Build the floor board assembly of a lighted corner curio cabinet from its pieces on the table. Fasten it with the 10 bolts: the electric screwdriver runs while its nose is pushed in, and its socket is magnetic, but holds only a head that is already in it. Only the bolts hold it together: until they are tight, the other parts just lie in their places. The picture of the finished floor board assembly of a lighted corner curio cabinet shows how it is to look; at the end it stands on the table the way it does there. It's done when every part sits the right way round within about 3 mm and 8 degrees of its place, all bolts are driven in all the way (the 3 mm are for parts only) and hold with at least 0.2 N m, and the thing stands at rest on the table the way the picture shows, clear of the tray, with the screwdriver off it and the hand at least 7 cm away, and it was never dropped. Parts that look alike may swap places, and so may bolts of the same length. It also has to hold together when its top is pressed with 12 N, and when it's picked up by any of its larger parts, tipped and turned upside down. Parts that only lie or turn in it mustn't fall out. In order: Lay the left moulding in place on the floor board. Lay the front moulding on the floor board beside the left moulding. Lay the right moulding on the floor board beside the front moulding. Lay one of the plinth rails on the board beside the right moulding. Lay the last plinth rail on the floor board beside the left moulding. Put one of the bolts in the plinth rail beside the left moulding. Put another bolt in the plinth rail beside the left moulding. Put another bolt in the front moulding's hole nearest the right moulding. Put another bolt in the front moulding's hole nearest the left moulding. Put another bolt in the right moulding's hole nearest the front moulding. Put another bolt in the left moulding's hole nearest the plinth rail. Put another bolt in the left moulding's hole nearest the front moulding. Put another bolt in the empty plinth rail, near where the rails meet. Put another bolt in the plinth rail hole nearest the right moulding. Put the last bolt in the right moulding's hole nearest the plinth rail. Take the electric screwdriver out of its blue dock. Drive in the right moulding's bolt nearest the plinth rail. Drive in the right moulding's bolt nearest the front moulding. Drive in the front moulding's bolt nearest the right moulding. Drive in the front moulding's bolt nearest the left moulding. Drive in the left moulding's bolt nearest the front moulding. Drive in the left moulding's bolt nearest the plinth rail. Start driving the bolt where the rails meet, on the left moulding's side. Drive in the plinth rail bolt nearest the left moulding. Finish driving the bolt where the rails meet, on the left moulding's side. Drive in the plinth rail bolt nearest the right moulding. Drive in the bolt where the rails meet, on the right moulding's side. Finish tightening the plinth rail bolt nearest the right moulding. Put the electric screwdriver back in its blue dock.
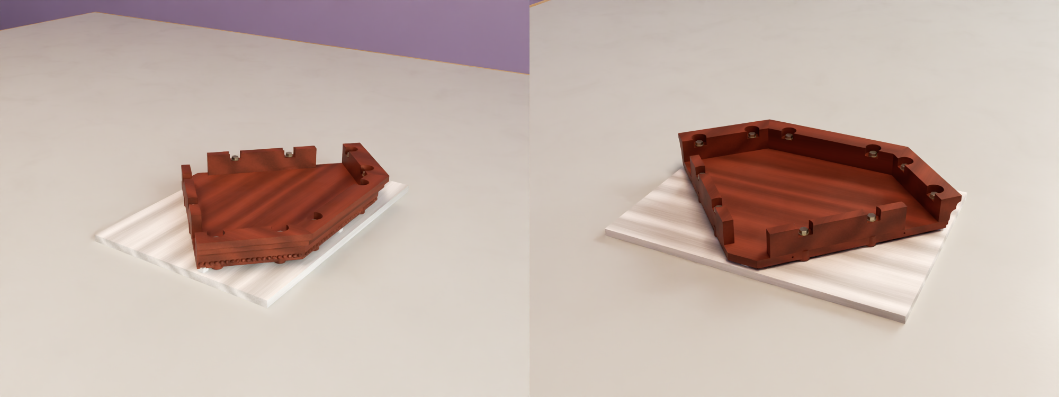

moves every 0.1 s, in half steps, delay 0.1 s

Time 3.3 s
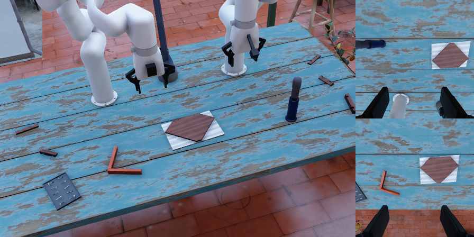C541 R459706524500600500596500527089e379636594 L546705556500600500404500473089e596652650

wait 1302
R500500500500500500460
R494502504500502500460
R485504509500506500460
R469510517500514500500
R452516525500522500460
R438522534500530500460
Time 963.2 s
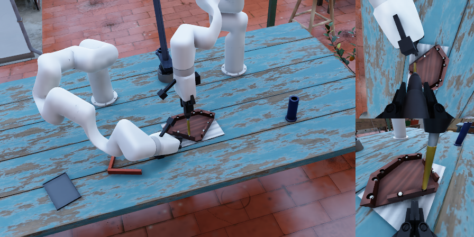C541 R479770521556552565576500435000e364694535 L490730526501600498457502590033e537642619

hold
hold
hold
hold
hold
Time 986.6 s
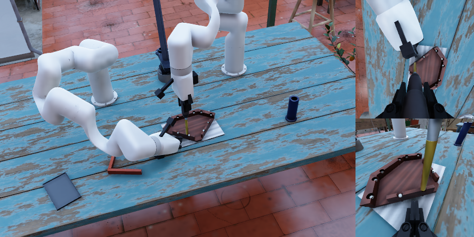C541 R479770521556552565576500435000e365694535 L488728524501600500457501590033e536643617

hold
hold
hold
hold
hold
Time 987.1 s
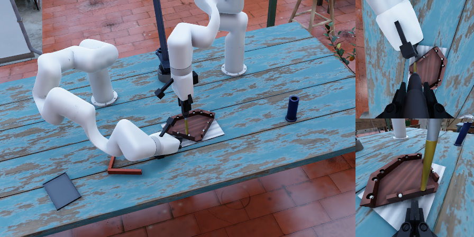C541 R479770521556552565576500435000e365694535 L488728524501600500457501590033e536643617

hold
hold
hold
hold
hold
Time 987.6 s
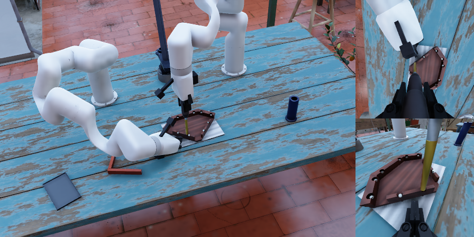C541 R479770521556552565576500435000e365694535 L488728524501600500457501590033e536643617

hold
hold
hold
hold
hold
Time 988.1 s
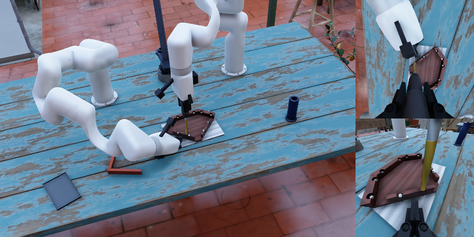C541 R479770521556552565576500435000e365694535 L488728524501600500457501590033e536643617

hold
hold
hold
hold
hold
hold
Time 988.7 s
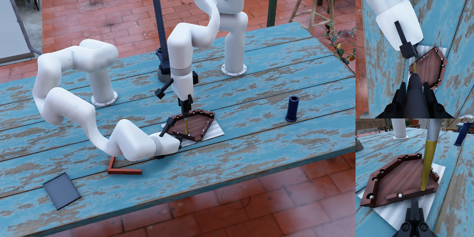C541 R479770521556552565576500435000e365694535 L488728524501600500457501590033e536643617

hold
hold
hold
hold
hold
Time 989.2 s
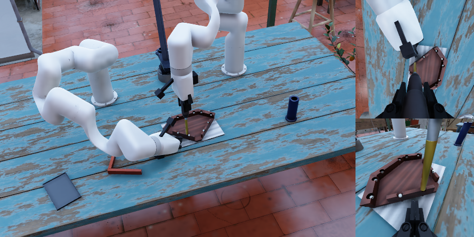C541 R479770521556552565576500435000e365694535 L488728524501600500457501590033e536643617

hold
hold
hold
hold
hold
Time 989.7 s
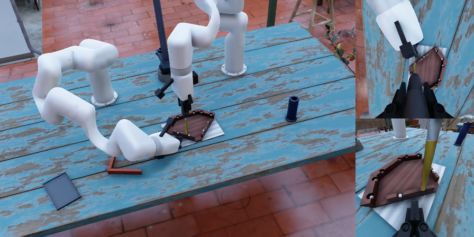C541 R479770521556552565576500435000e365694535 L488728524501600500457501590033e536643617

hold
hold
hold
hold
hold
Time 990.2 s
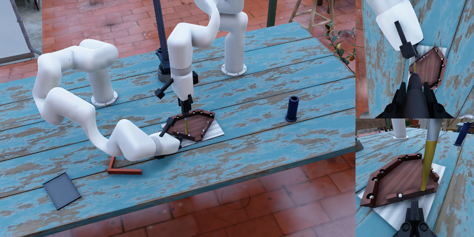C541 R479770521556552565576500435000e365694535 L488728524501600500457501590033e536643617

hold
hold
hold
hold
hold
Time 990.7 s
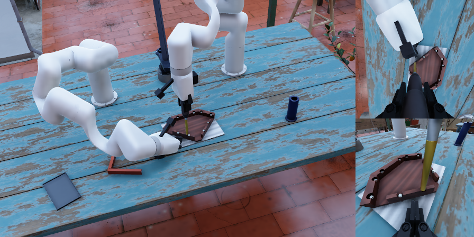C541 R479770521556552565576500435000e365694535 L488728524501600500457501590033e536643617

hold
hold
hold
hold
L502500501
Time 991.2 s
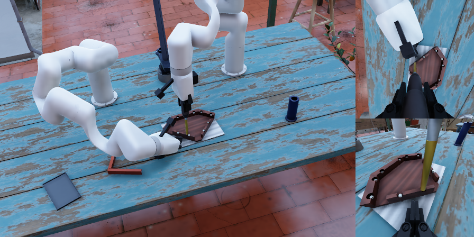C541 R479770521556552565576500435000e365694535 L488728524501600500457501590033e536643617

L506502502
L509506504
L509508504
L506508502
L502504501
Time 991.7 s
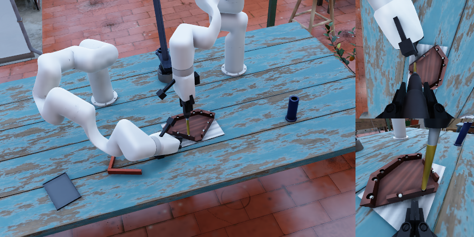C541 R479770521556552565576500435000e364694535 L489730525501600500457501590033e536642618

hold
L502502501
hold
hold
R497520501
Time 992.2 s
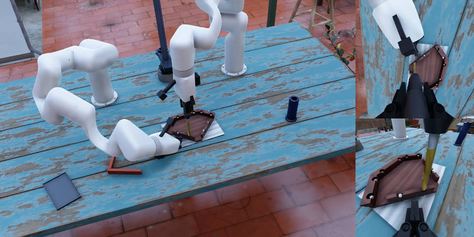C541 R479770521556552565576500435000e365694535 L490730525501600500457501590033e536642618

hold
hold
hold
hold
L499500502
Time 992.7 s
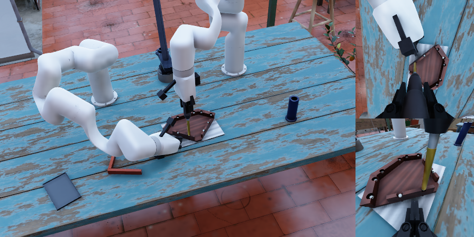C541 R479770521556552565576500435000e365694535 L490730525501600500457501590033e536642618

L499502502
L501504503
L501506503
L501506503
L501510503
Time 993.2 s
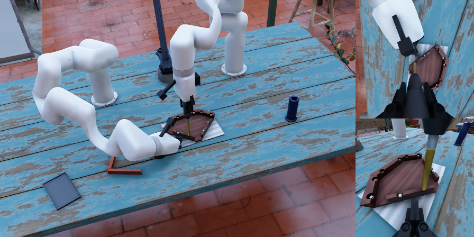C541 R479770521556552565576500435000e365694535 L490730525501600499457501590033e536642618

L501512503
L500514504
hold
L500514504
L501512503502500501500
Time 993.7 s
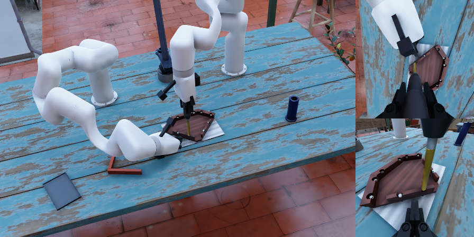C541 R479770521556552565576500435000e365694535 L490731526501600499457502590033e536642618

hold
hold
hold
hold
hold
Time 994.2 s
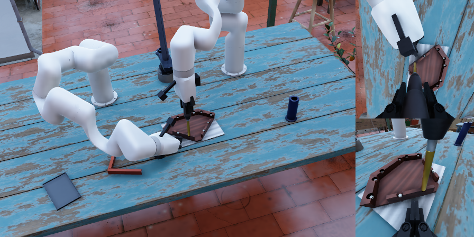C541 R479770521556552565576500435000e365694535 L490731526501600499457501590033e536642618

hold
hold
hold
hold
L500510504
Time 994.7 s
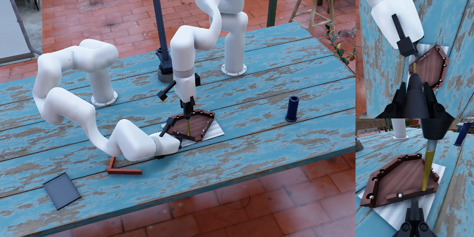C541 R479770521556552565576500435000e365694535 L490731526501600499457501590033e536642618

L500512504
hold
hold
hold
L501512503
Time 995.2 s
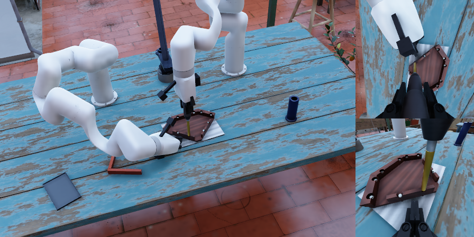C541 R479770521556552565576500435000e365694535 L490731526501600499457502590033e537642618

hold
hold
hold
hold
hold
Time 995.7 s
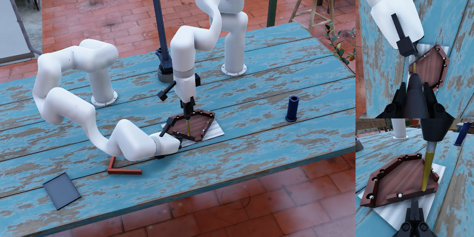C541 R479770521556552565576500435000e365694535 L490732526500600499457501590033e537642618

hold
hold
L498512504
hold
hold
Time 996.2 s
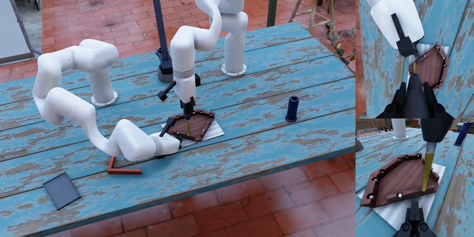C541 R479770521556552565576500435000e365694535 L490732526501600499457501590033e536642618

hold
L501512503
hold
hold
hold
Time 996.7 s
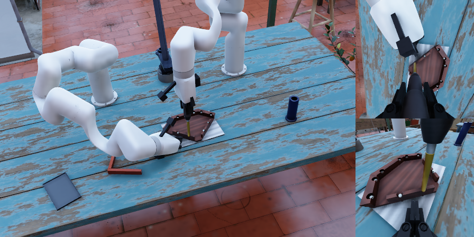C541 R479770521556552565576500435000e365694535 L490732526501600499457501590033e536642618

hold
L500512504
hold
hold
hold
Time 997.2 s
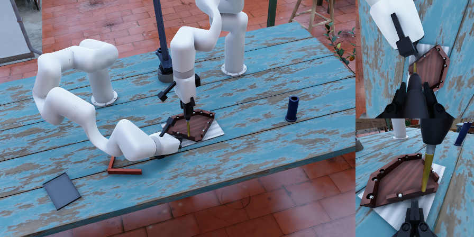C541 R479770521556552565576500435000e365694535 L490732526501600499457501590033e536642618

L501512503
hold
hold
hold
L500512504
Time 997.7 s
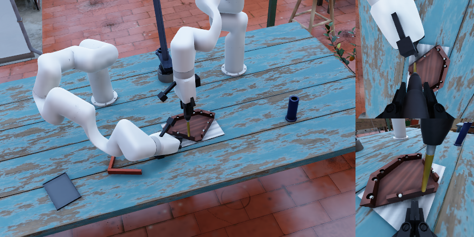C541 R479770521556552565576500435000e365694535 L490732526500600499456501590033e536642618

hold
hold
hold
hold
hold
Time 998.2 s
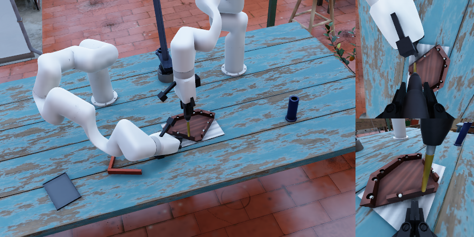C541 R479770521556552565576500435000e365694535 L490733526501600499457501590033e536642618

hold
hold
hold
hold
hold
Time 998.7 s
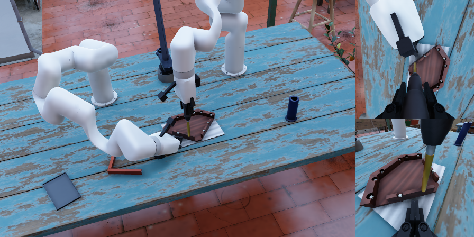C541 R479770521556552565576500435000e365694535 L490732526501600499457501590033e536642618

hold
hold
hold
hold
hold
hold
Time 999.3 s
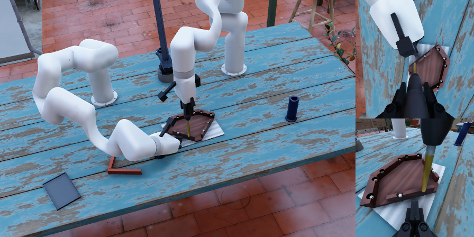C541 R479770521556552565576500435000e365694535 L490732526501600499457501590033e536642618

hold
hold
hold
hold
hold
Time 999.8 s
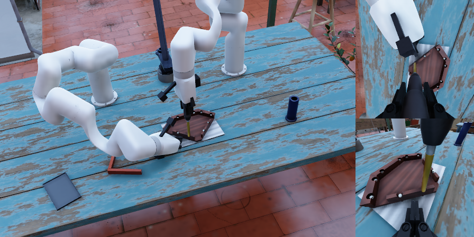C541 R479770521556552565576500435000e365694535 L490732526501600499457501590033e536642618

hold
hold
hold
hold
hold
hold
